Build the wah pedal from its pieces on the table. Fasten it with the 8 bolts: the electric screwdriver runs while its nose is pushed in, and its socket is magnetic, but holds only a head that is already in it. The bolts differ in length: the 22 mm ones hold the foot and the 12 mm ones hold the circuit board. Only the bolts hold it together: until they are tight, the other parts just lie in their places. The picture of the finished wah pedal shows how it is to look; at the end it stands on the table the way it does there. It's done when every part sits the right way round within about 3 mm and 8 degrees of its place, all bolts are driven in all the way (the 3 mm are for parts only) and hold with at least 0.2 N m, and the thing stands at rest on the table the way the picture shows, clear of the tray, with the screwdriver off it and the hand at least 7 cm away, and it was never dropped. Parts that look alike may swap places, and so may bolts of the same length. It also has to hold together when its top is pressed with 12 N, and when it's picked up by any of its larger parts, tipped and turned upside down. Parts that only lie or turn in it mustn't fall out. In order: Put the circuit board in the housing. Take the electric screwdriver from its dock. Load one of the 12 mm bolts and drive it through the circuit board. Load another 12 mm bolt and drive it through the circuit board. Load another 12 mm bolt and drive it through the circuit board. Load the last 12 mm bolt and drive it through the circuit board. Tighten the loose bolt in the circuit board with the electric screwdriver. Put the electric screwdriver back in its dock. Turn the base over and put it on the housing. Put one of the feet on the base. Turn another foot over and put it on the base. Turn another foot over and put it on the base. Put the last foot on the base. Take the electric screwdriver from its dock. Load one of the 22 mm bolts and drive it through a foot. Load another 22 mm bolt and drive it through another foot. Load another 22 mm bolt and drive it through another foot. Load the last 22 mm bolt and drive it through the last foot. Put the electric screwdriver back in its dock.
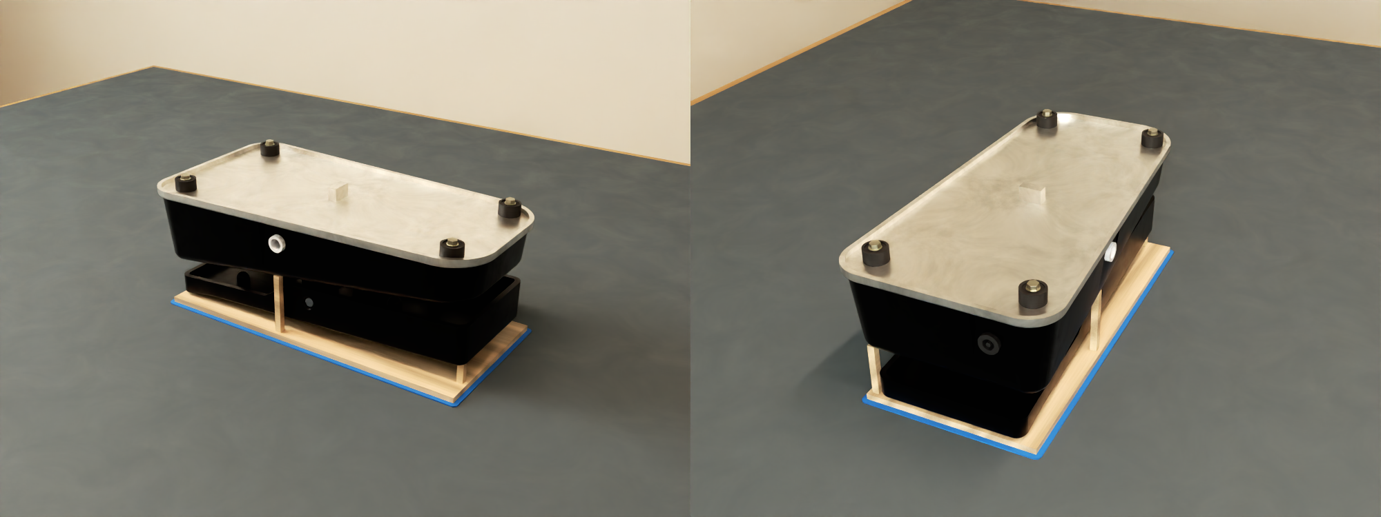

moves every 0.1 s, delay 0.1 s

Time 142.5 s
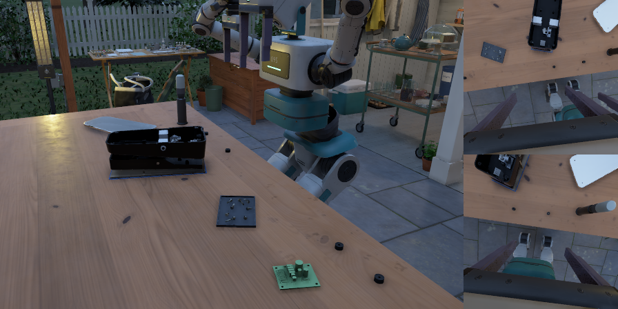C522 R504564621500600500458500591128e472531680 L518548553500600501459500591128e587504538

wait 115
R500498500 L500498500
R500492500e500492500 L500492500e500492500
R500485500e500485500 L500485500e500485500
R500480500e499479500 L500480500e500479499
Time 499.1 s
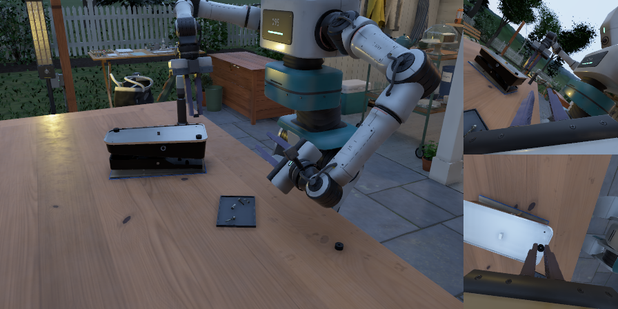C522 R472593552508598484593499536017e461512636 L523594493463496593570433525034e594540451

R499514511510500504500 L529511466478516512500
R499513506505500502500 L528512466479516512500
R500510503502500501500 L526513464479517512500
L525514462479518511500
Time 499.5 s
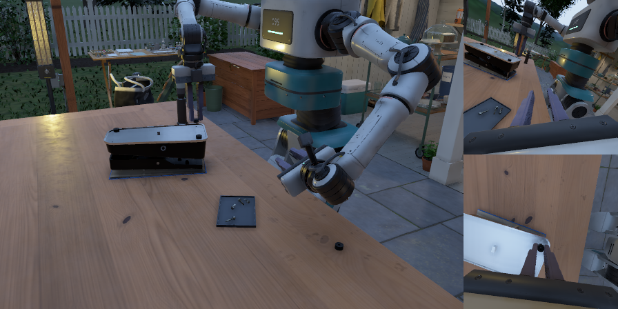C522 R471599557501600499593499536017e461510629 L536599478483523596586455525034e594538451

R501501500 L523515461480518511500
L521517461481519511500e491495498
L520518462481520511500
L519516463481520511500
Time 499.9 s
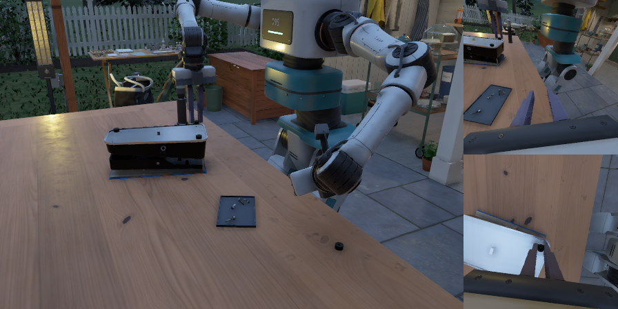C522 R471600557501600500593500536017e461511629 L547606461502550587596476512034e591536450

L519518464482521511500
L517522464482521511500
L515523466483521511500
L512520468484520510500
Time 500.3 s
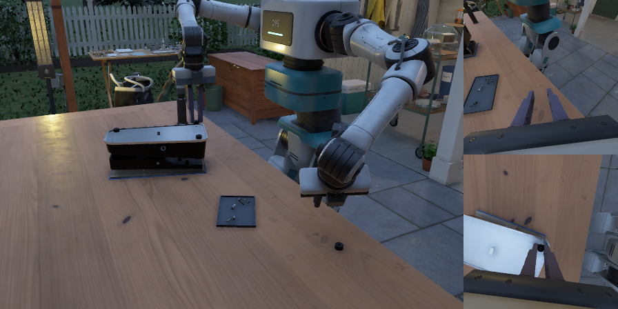C522 R471600557501600499593500536017e461511629 L556614445516572567599492486034e591535450

L509518472486518509500
L506516475488516508500
L503512482492511505500
L501505492496505502500
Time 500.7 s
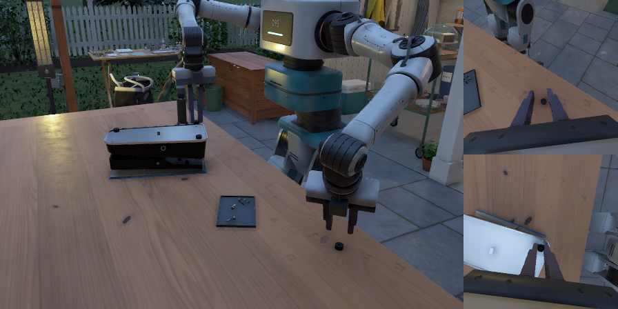C522 R471600557501600499593500536017e461511629 L560622432520587546592500460034e594534450

hold
hold
hold
hold
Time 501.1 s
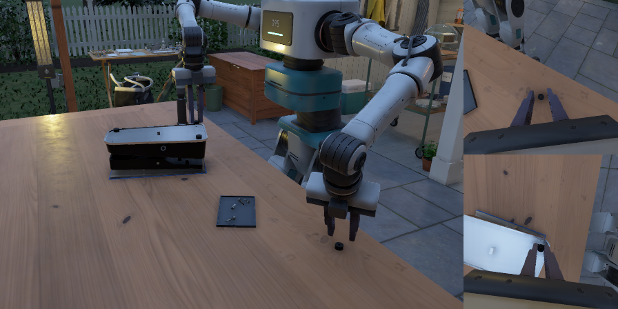C522 R471600557501600499593500536017e461511629 L560624430520589542590500456034e594533450

hold
L500500500
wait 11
R500502500501500500500
R499504500
R499505500501500501500
R500505500501500501500
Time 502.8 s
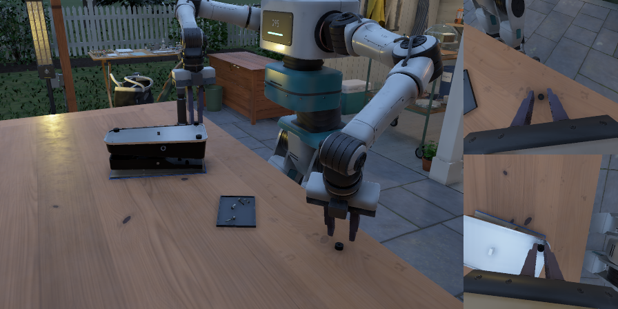C522 R471601557501600501593499536017e461511628 L560624430520588542590500456034e594533450

R500504500
R500503500
hold
R500501500
hold
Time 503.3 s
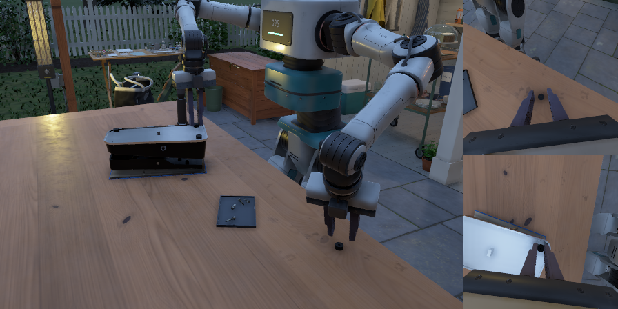C522 R471603557500600501593500536017e462512627 L560624430520588542590500456034e594533450

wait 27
R500500501501500500519
hold
R500500500
hold
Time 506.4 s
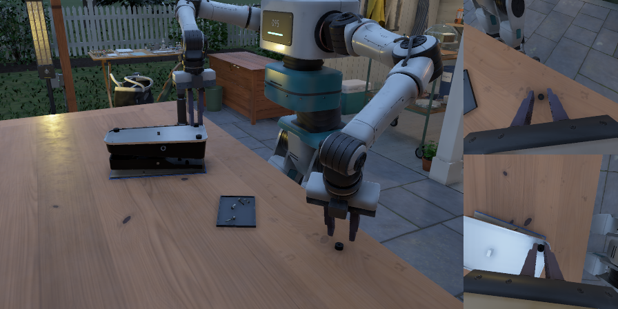C522 R471603558500600502593499536017e462512627 L560624430520588542590500456034e594533450

hold
hold
hold
R500499500 L500502500
R500497499 L500505501
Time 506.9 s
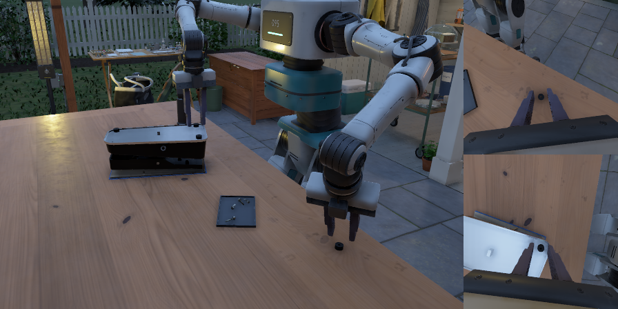C522 R471603558500600502593499536036e462512627 L560624430520588542590500456034e594533450

R500494500 L500508502
R501491501500500501528 L500512502
R499487506500500503500 L500512502
R495484512500500505500 L500509502500500500466
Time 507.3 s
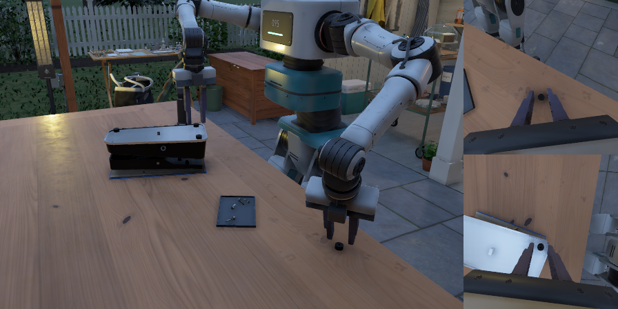C522 R471600558499600502593500536036e462510627 L560627431520588542590500456034e593534450

R492481520500500507500 L500505501
R490479527501500509500
R488479534502500510500
R487480541504500511500
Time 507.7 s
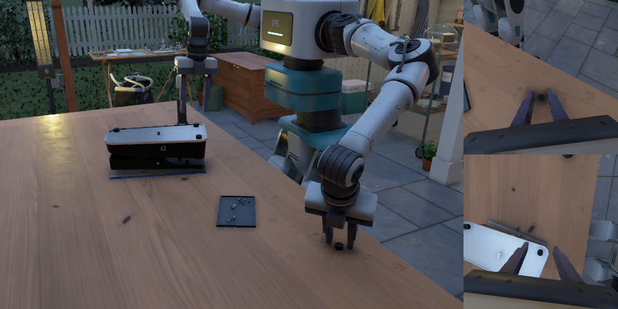C522 R468592566489599502593510536064e463503635 L560630431521588542590500456026e592535450

R486481545506500511500e509480529
R486482547508500510500
R487483548509500508500
R488483549509500506500
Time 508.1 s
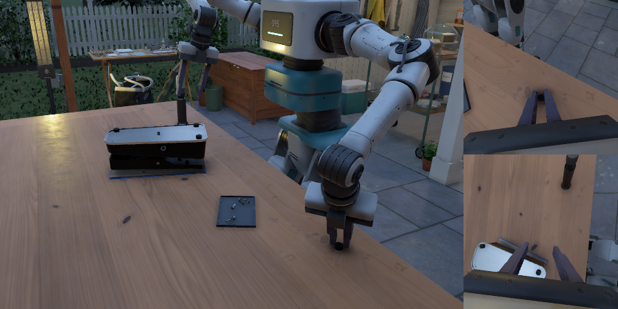C522 R462583585473596509590522537064e467496648 L560630431520588542590500456017e593535450

R488485550510501505500e511491529 L500498500
R488488549511501503500 L500496499
R489491549511501501500 L499492499
R489493551511501500500 L499487500
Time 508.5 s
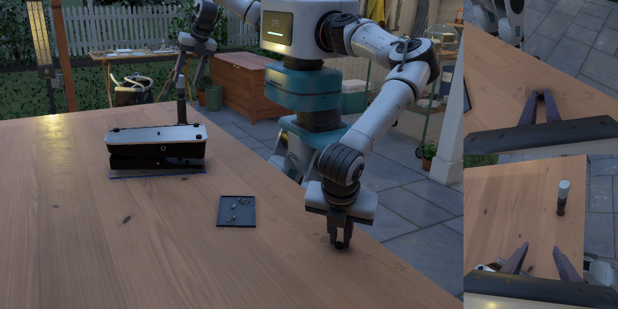C522 R457576609466591524589523540064e472493666 L560629431520588542590500456017e593535450

R490496552511501499500e512504530 L500485501
R491499551511501497500 L501486500
R492503548510501495500 L502491500
R492506545508501493500
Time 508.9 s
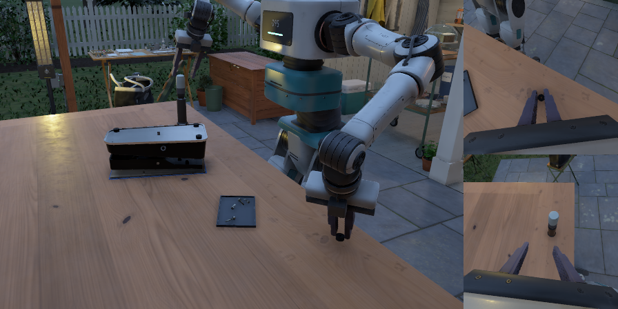C522 R453575631469588537590514542064e478497679 L560623431520589542590500456017e596533451

R493507540507501493500 L500499500
R495509535506501494500
R498507523504500495500e506506511
R499503510
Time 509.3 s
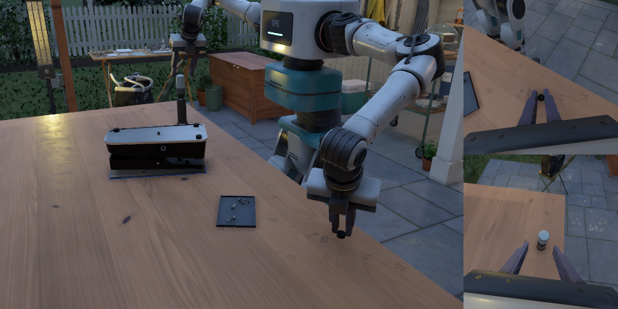C522 R451579647479587545591501542064e482503688 L561622431520588542590500456017e596533451

hold
hold
hold
hold
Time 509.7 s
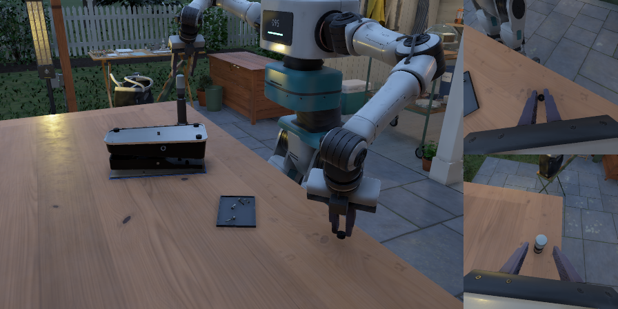C522 R451579648479587546591500542064e482502688 L560622431520588542590500456017e596533451

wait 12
R500503501 L496499501500499500500
R499507503 L491496504500498500500
R496514507 L484493508501497499500
R494521511 L478491512501496499500
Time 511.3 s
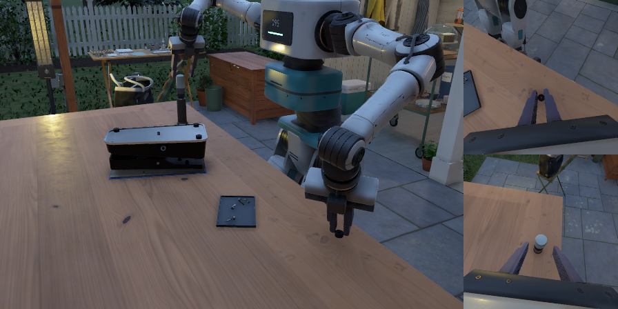C522 R450581649479586546591500542064e482504689 L558621432520588542591500458017e595533450

R493524512e501521509 L470489517502494498500
R493524513e502527511 L463486522502492498500
R494524512 L458485524501492499500
R494522511e502516507 L457486524501492499500
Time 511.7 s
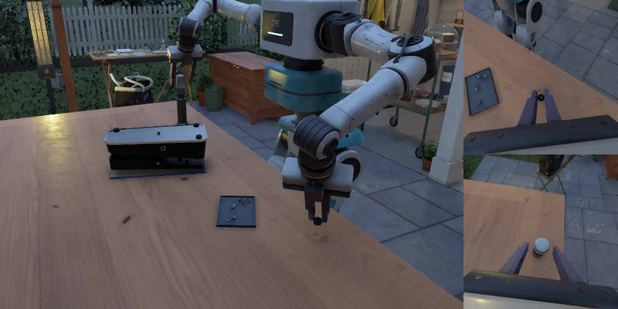C522 R448590654480586546591499542064e482511692 L546617439518587546594498466017e591533450

R495516507 L455488525501492499500
R497511504500500501460e502510503 L453489527501491499500
R499506502500500501460 L454489527501491499500e478503499
R500501501500500500460 L456487526501492499500
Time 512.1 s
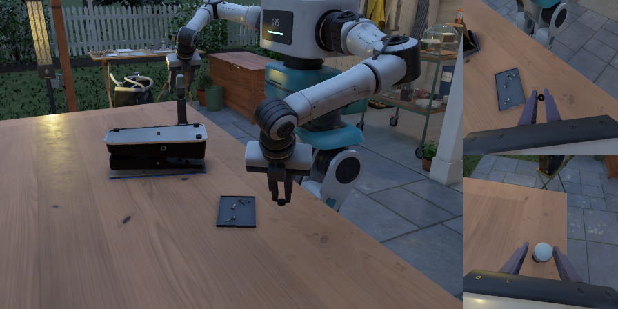C522 R446598657479586546591500542064e483518694 L524611452513586549598496479017e580535449

L457487527500492500500
L456489529500491500500
L455489529500490500500
L453489529500491500500
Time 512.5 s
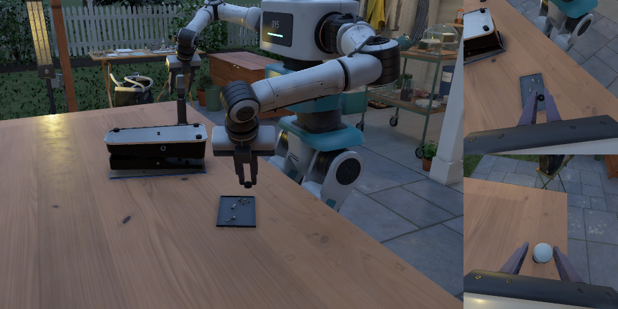C522 R446598658479586546591500542064e483517694 L508606462509586550599495490017e572534450

R500500500500500500460 L453490529500491500500
R500500500500500500461 L452491529499490500500
R499499500 L452492528499489500500
R500496499 L453492528499490500500
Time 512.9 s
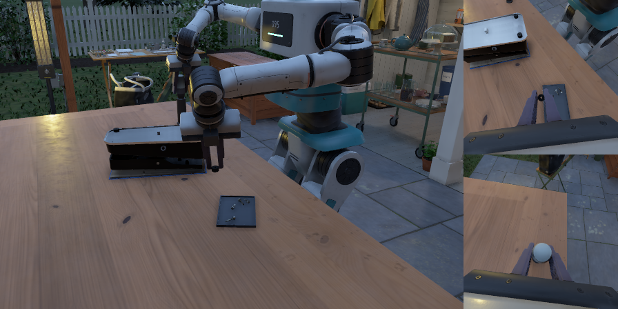C522 R446598658479586546591500542037e483517694 L484601477502586550600494507017e556534453

R500488499 L454493528499489500500
R500480499 L454492528499489500500
R500470499 L454492527499488501500
R502464499 L454493527499488501500
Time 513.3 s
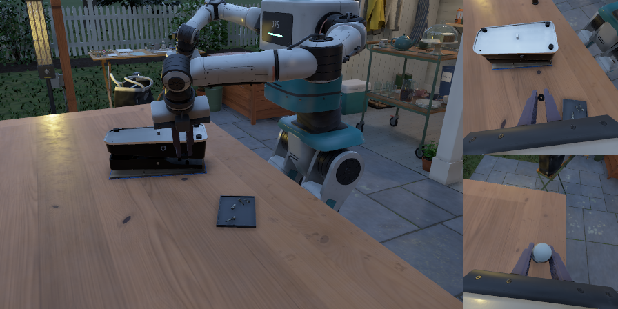C522 R446592657479586546591500542037e485516695 L464597489494587549597494523017e541533460

R502459500 L453494527499487501500
R502457502 L452494528499486501500
R501461502 L452494529499485501500
R500467501 L454495531498484501500
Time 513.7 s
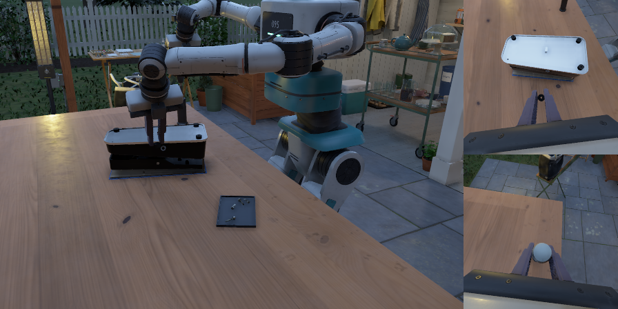C522 R446577657479587546591500542037e487513697 L446595500486588546592494539017e531533467

R499479500 L455497530498483502500
R500491500 L455499529498482502500
L457501526498481502500
L461502523498482502500
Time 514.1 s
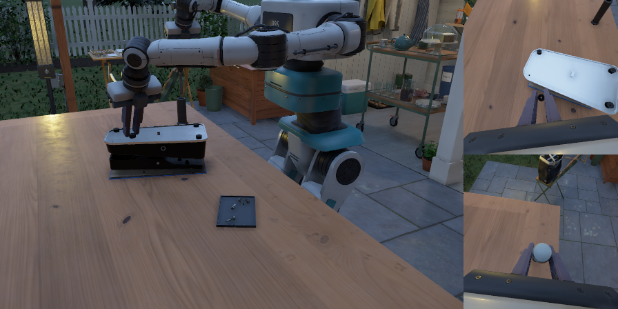C522 R446567658479586546591500542037e487511697 L426594514474588539579496561017e519531479

L468505517499484503500
R500499499 L477509512499487502500
L486512507499491501500
L492513505499495501500
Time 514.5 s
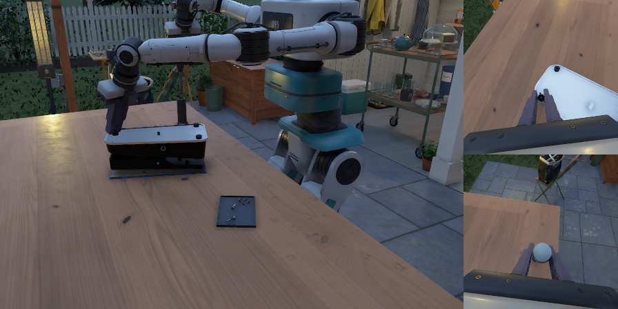C522 R446567658479586546591500542037e487511697 L412596522464588530563499578017e511531491

L496509502
L499503500
hold
hold
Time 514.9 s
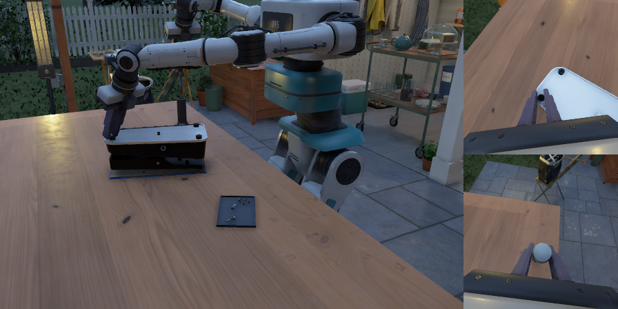C522 R446567658479586546591500542037e487511696 L410599523462588528559500581017e510533494

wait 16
L500501500
L499503500
L499504500
L499504500
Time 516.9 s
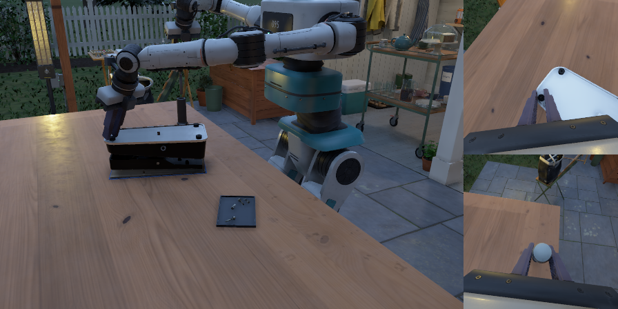C522 R446567658479586546591500542037e487511696 L410600523462588528559500581017e510533494

L500504500500499501500
L500503500
L500501499500500500500
hold
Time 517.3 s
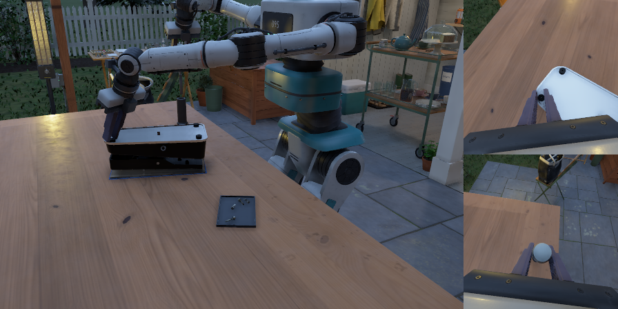C522 R446567658479586546591500542037e487511696 L410602523461588527559501581017e510534494

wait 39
L500500500500500500515
L500500500500500500511
hold
hold
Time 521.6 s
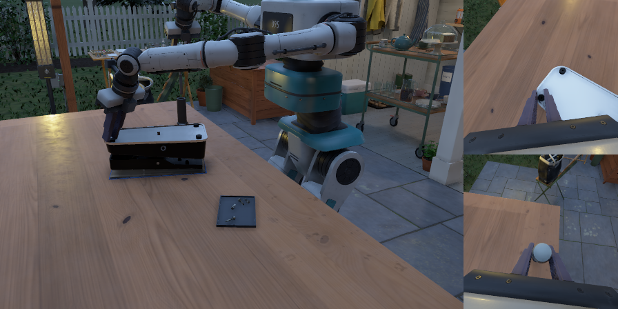C522 R446567658479586546591500542037e487511696 L409602523461588527559501581017e510534494

hold
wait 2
L501498500
L501496499
L502492499500501500500
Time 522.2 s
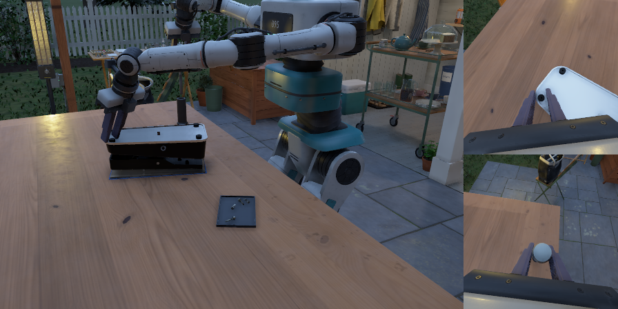C522 R446567658479586546591500542037e487511696 L410601523461588528559500581028e510534494

L504490499499502500483
L509488495498504500500
L516489490498507501500
L525492485497510501500
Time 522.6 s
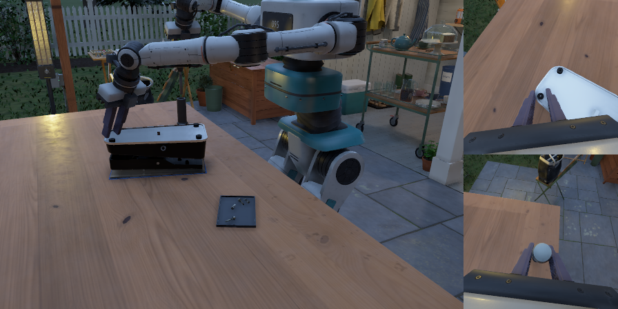C522 R446567658479586546591500542037e487511696 L412597522462588527561502579028e511531491

L534497481496513500500
L541501477496514500500e527492465
L545505475495515499500
L547508475494515499500
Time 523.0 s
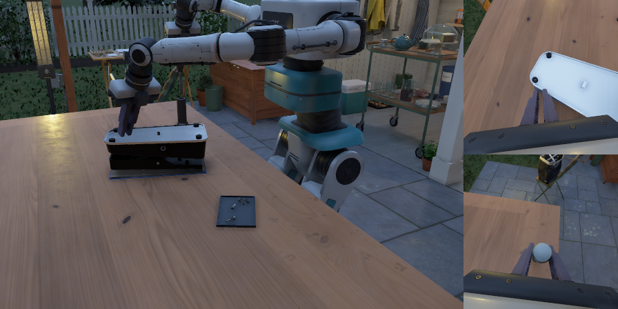C522 R446567658479586546591500542037e487510697 L425595514466590528574507567011e521528476

L547512476494514498500
L546511475495513498500
L546512475495513498500
L545514476494513498500
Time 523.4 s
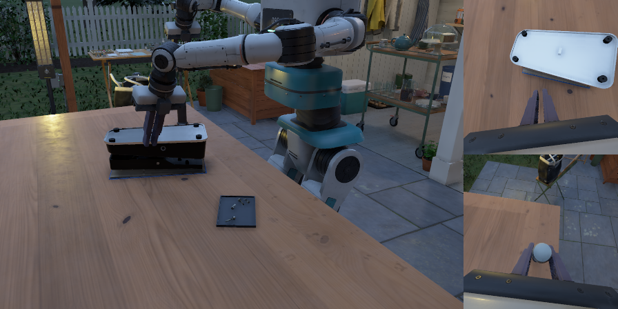C522 R446567658479586546591500542037e487509697 L445600503472592527586512549011e535527463

L543515477493513498500
L543515478493514497500
L544515479493514496500
L543517478493514496500
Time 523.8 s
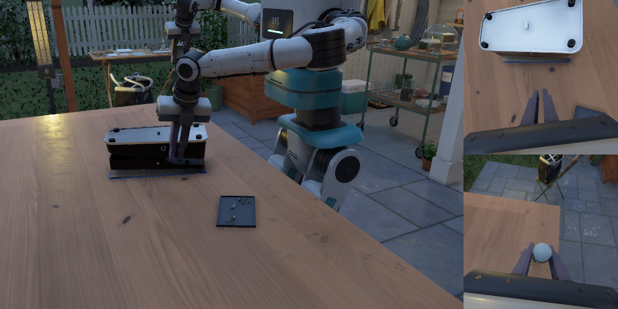C522 R446567658479586546591500542037e487509697 L464606493480595522595513529011e549528456

L543519477492515496500
L543521476492516496500
L542521477491517495500
L540522479491517495500
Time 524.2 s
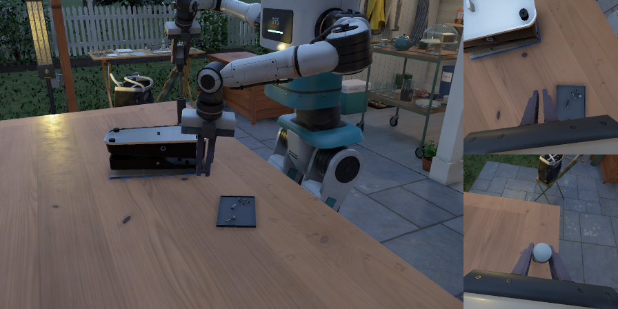C522 R446567658479586546591500542037e487509697 L483614483489598514599511506011e561529452

L536521483491516495500
L531521485492515495500
L522517489493513496500
L512509494
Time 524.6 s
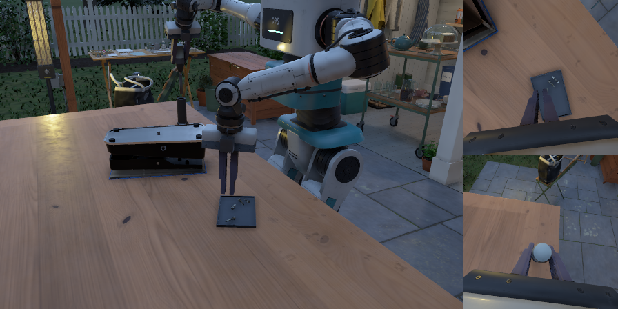C522 R446567658479586546591500542037e487509697 L499623475498600503598503480011e568530450

L503502498499502499500
hold
hold
hold
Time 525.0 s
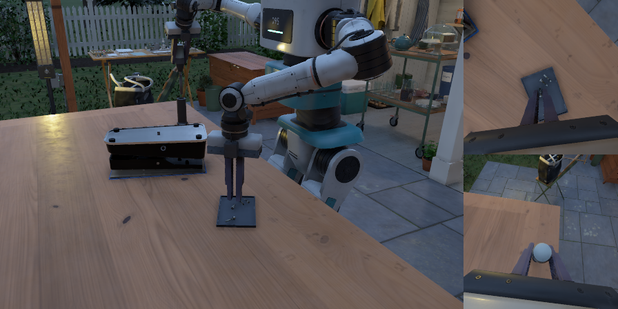C522 R446567658479586546591500542037e487509697 L502626473500600499596500474011e568531450

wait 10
L500501500
L500503500
L501506500
L501510500
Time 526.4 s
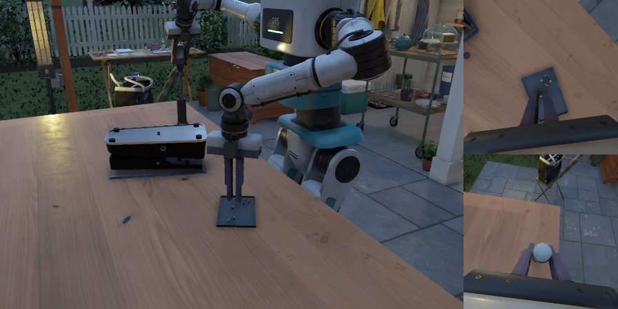C522 R446567658479586546591500542037e487509697 L502626473500600499597500474011e568531450

L500512500
L499511500
L499508501
hold
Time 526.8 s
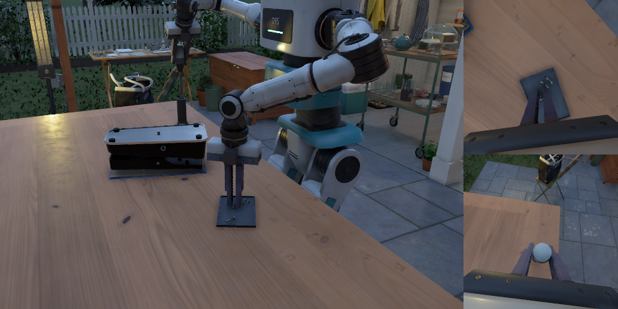C522 R446567658479586546591500542037e487509697 L502631473500600500597500474011e566533450

L500501500
L500501500500500500489
hold
hold
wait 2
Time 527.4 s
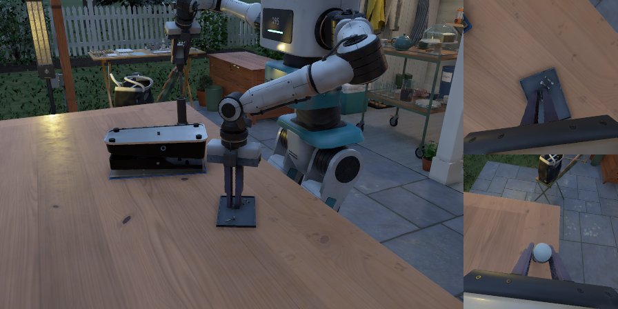C522 R446567658479586546591500542037e487509697 L502631473500600499597500474011e566533451

hold
L500500500
L500497500
L500492500
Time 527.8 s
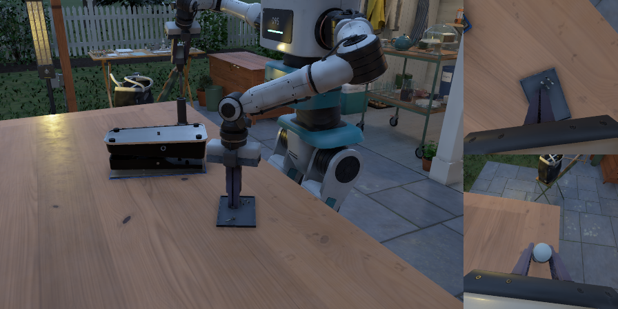C522 R446567658479586546591500542037e487509697 L502631473500600499597500474003e566533451

L499488500
L499486500
L500487501
L500490501
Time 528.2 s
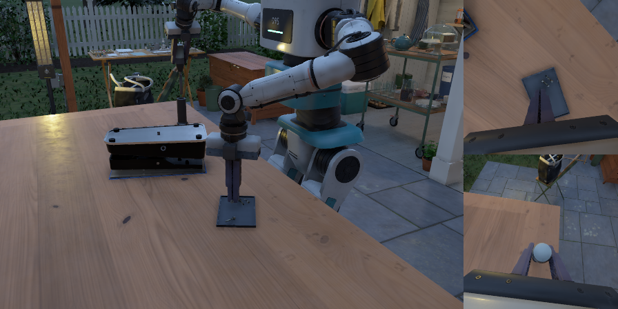C522 R446567658479586546591500542037e487509697 L501626473500600499597500474003e567531450

hold
L500499500
hold
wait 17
R500499495500498500500 L500499499499502501500
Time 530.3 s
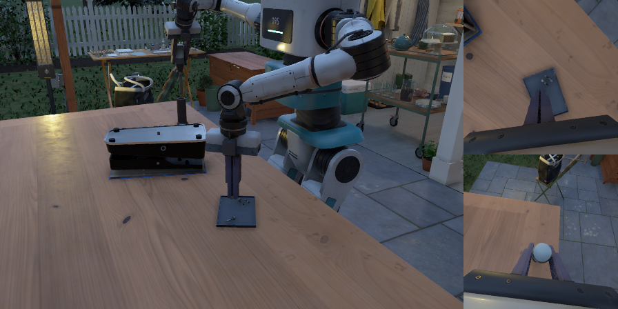C522 R446567658479586546591500542037e487509697 L501624474500600499597500474003e567531450

R500499488500495500500 L498497498498505502500
R500498480501491500500 L495494497498510504500
R500497472502487500500 L492490496497514506500
R499497462502483500500 L489487495496518509500
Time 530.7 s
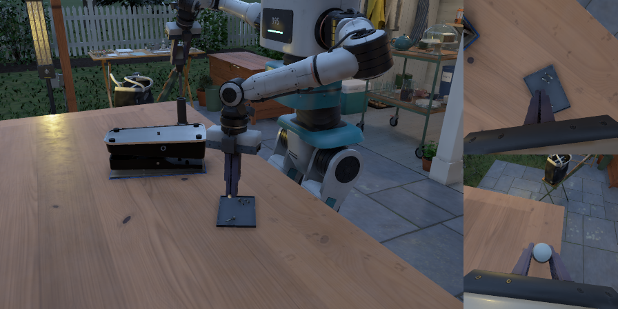C522 R446567650473586544585499553037e483506692 L499622473494600496592504461003e570530450

R499498454501480500500 L486486496495522511500
R499498450501478500500e482482468 L484485499495524512500
R499497448502478500500 L482485502495525513500
R500494447502479500500 L481485506496525515500
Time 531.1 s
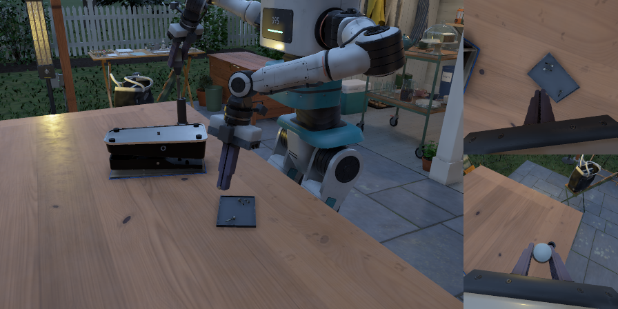C522 R445566631462584538567497574037e477501682 L493616472478597494574513434003e574529449

R500493447501480499500 L481485509497524516500
R502493447501480499500 L481484512498523517500
R504493447501480499500e493487463 L481485514498523518500
R505492446501480499500 L481486517498522520500
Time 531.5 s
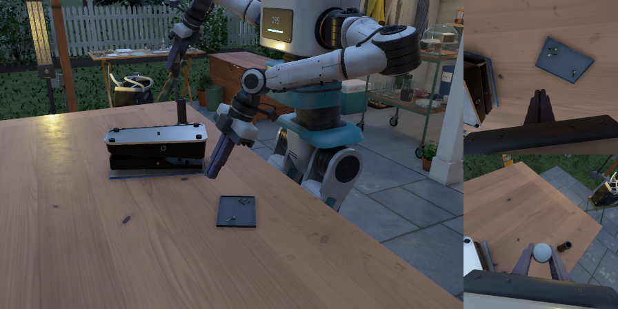C522 R446564608453584527541494591037e470495665 L485609476454589502541524412003e582528449

R505490446501481499500 L482487520499521521500
R504490447501481499500 L482487522499520521500
R504490448500481499500 L483488523499519522500
R505489447500482499500 L484489525499518523500
